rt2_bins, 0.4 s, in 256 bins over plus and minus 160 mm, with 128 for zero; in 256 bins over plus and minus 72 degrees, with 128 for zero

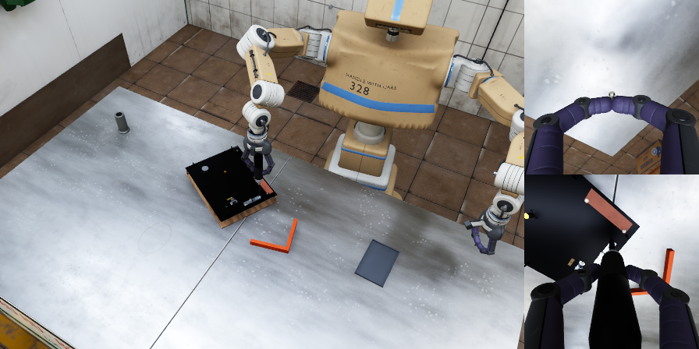R 482 -305 177, 2 2 -100, 5 100 2, 22, tips 0 -18 146, 0 20 146. L 482 415 98, 0 0 -100, -88 -47 0, 0, tips 0 7 130, 0 -6 130. Base. Camera 1400 45 1270, -62 -23 -75, -34 94 0

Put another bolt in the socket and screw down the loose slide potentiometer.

0 128 129 121 128 128 128 240 128 128 128 128 128 128 128 128 128 128 128 128 254 128 128 128 128 128 128 128 128 128
